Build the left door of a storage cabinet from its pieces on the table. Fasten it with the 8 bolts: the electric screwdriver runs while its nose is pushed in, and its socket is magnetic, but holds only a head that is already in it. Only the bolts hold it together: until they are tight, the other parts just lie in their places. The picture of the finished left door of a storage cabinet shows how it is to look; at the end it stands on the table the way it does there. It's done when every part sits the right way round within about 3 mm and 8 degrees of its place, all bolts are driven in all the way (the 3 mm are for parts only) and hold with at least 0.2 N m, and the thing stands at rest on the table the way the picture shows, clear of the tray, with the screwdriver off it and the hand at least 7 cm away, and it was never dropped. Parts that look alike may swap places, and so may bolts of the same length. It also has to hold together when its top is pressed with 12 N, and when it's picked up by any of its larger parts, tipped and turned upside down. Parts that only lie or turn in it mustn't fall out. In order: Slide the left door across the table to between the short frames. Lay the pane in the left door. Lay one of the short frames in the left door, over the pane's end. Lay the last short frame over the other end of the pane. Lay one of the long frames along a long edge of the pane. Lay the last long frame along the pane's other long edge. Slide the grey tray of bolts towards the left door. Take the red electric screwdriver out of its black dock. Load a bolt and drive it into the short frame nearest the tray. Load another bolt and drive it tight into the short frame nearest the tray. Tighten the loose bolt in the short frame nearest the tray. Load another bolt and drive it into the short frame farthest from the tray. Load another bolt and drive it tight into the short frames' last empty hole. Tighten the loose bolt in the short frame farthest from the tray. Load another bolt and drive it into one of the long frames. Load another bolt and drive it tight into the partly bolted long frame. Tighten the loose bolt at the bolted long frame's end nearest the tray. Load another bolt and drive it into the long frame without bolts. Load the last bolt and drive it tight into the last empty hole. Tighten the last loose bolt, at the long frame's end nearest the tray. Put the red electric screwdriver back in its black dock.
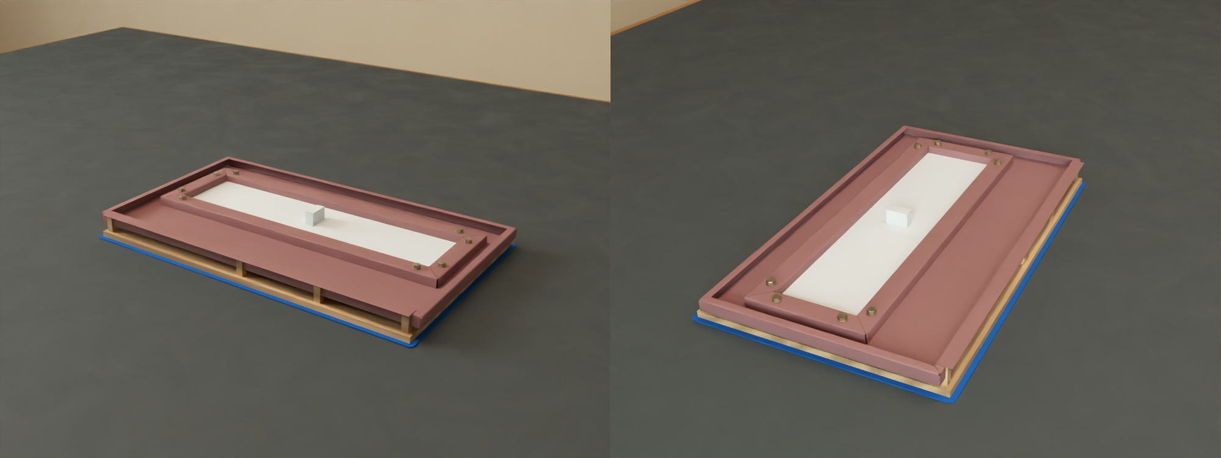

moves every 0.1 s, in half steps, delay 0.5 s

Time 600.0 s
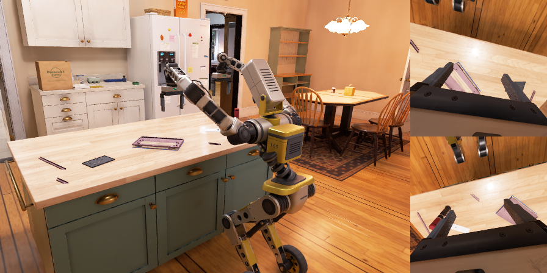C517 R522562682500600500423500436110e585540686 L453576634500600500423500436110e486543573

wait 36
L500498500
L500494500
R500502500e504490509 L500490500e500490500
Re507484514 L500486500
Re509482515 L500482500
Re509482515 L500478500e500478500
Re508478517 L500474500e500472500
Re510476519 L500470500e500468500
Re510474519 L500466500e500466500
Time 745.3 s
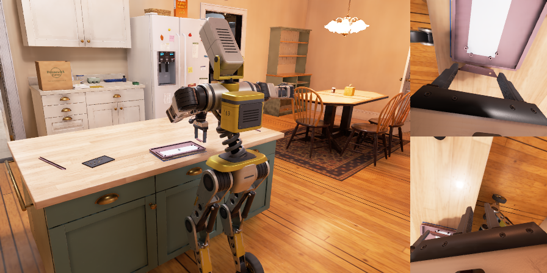C517 R554617699500600500591500459027e621554675 L493637689500600500447500585089e459579625

hold
hold
hold
hold
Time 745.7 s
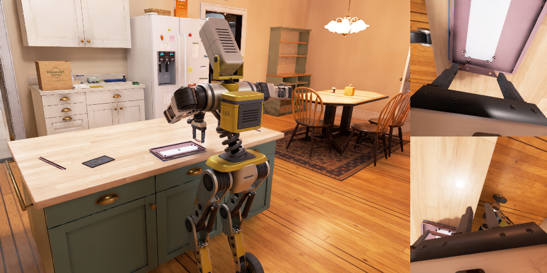C517 R548617700500600500593500463027e617556678 L488637688500600500444500583089e455580624

L500500500
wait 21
L500502500
L499506498
L497512495500498500500
L498516493
L498520493500498500500
L497522495500496500500
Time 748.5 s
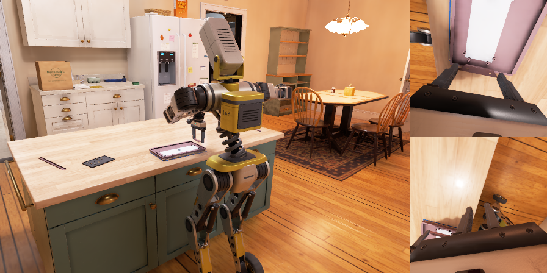C517 R548617700500600500593500463027e617556678 L488637688500600500443499582089e455580624

L497518497
L499514498
L499510498
L500510500
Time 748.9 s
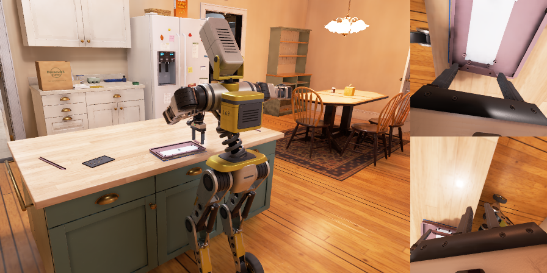C517 R548617700500600500593500463027e617556678 L488640686500600500443500582089e454581623

L500510500
L502510500
L502508500
L502506499
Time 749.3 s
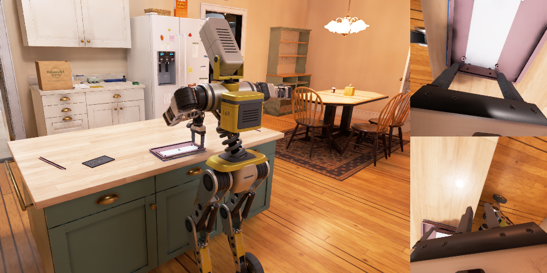C517 R548617700500600500593500463027e617556678 L487644686500600500441500581089e454583622

L500504500
hold
L498506500
hold
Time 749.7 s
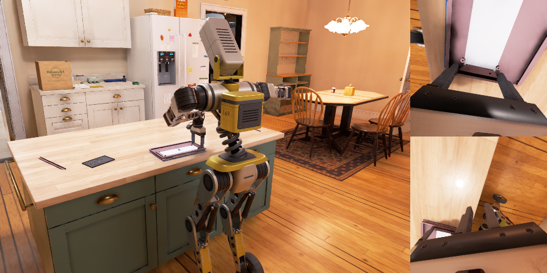C517 R548617700500600500593500463027e617556678 L487646686500600500441500581089e455584622

hold
L498504500
hold
hold
hold
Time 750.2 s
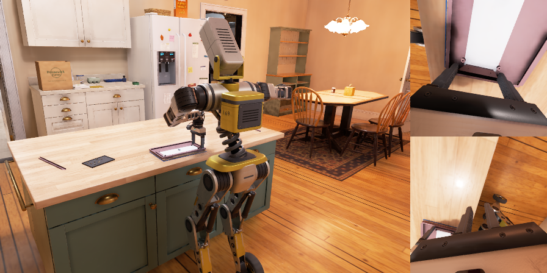C517 R548617700500600500593500463027e617556678 L487646686500600500441500581089e455584622

hold
hold
L498504500500500502500
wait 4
L498502500
hold
L498500501
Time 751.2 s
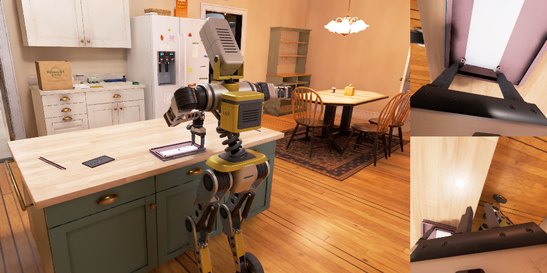C517 R548617700500600500593500463027e617556678 L487646686500600500441500581089e455584622

hold
L498502500
hold
hold
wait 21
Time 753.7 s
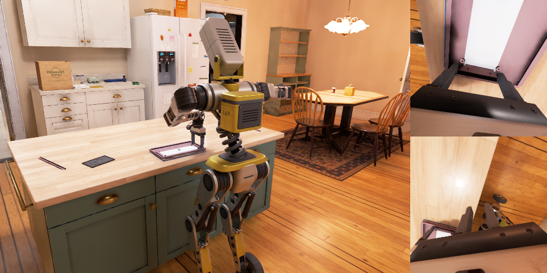C517 R548617700500600500593500463027e617556678 L487646686500600500441500581089e455584622

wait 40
L500502500500500500514
L500502500500500500508
hold
hold
L500498500
L500492500
L498482500
L493472496
L485468488500504500500
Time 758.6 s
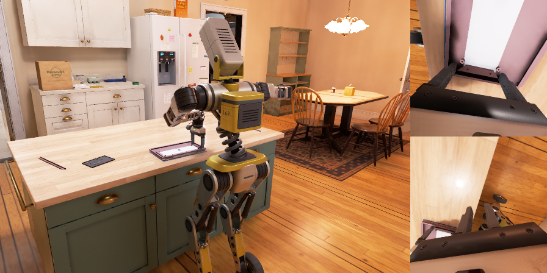C517 R548617700500600500593500463027e617556678 L487647686500600500441500581097e455584622

L471466470500508500500
L458468454500512500500
L445476440500514500500
L435482432500516500500
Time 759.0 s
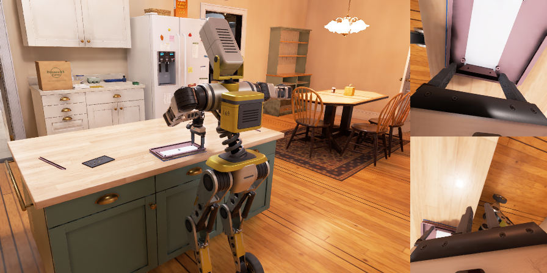C517 R548617700500600500593500463027e617556678 L487644686500600500441500581097e454584622

L431482431498518500500
L431482431498518500500
L429482430498518500500
L427482430498518500500
